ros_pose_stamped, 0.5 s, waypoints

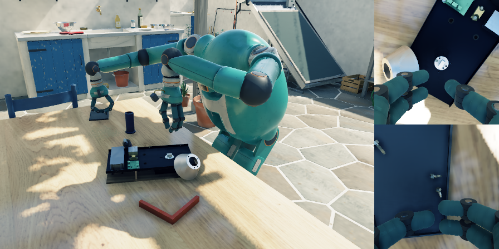R 497 -445 24, -14 8 -99, -96 24 16, 4, tips 0 -11 129, 12 10 130, -12 10 130. L 439 178 169, 5 2 -100, 14 -99 -2, 19, tips 0 19 145, 12 -17 147, -12 -18 146. Base. Camera 892 1031 590, -48 -78 -39, -86 52 1
right_pose: {position: {x: 0.4967, y: -0.4447, z: 0.0240}, orientation: {x: 0.614, y: -0.785, z: -0.074, w: 0.032}}
right_gripper: {position: 0.0038}
right_thumb: {thumb_x: 0.0000, thumb_y: -0.0109, thumb_z: 0.1294}
right_index: {index_x: 0.0115, index_y: 0.0102, index_z: 0.1305}
right_middle: {middle_x: -0.0115, middle_y: 0.0099, middle_z: 0.1304}
left_pose: {position: {x: 0.4385, y: 0.1783, z: 0.1688}, orientation: {x: -0.997, y: -0.070, z: -0.024, w: 0.011}}
left_gripper: {position: 0.0191}
left_thumb: {thumb_x: 0.0000, thumb_y: 0.0186, thumb_z: 0.1453}
left_index: {index_x: 0.0115, index_y: -0.0175, index_z: 0.1468}
left_middle: {middle_x: -0.0115, middle_y: -0.0176, middle_z: 0.1464}
base: {forward: 0.0000, left: 0.0000, turn_left: 0.000}

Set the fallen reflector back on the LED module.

right_gripper: {position: 0.0039}
right_thumb: {thumb_x: 0.0000, thumb_y: -0.0106, thumb_z: 0.1291}
right_index: {index_x: 0.0115, index_y: 0.0094, index_z: 0.1302}
right_middle: {middle_x: -0.0115, middle_y: 0.0093, middle_z: 0.1306}
left_pose: {position: {x: 0.4358, y: 0.1887, z: 0.1663}, orientation: {x: -0.976, y: -0.213, z: -0.023, w: -0.029}}
left_gripper: {position: 0.0356}
left_thumb: {thumb_x: 0.0000, thumb_y: 0.0266, thumb_z: 0.1453}
left_index: {index_x: 0.0115, index_y: -0.0255, index_z: 0.1468}
left_middle: {middle_x: -0.0115, middle_y: -0.0257, middle_z: 0.1464}
